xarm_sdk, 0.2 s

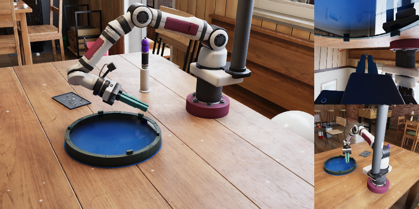R 311 66 98, -76 51 -40, -57 -82 5, 6. Camera 787 1018 585, -44 -80 -41, -88 47 3
arm.set_servo_cartesian([311.5, 65.7, 98.1, 173.0, 66.1, -41.4])
arm.set_gripper_position(63)

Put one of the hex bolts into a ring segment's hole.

arm.set_servo_cartesian([301.6, 87.5, 78.2, 158.5, 69.0, -55.8])
arm.set_gripper_position(0)
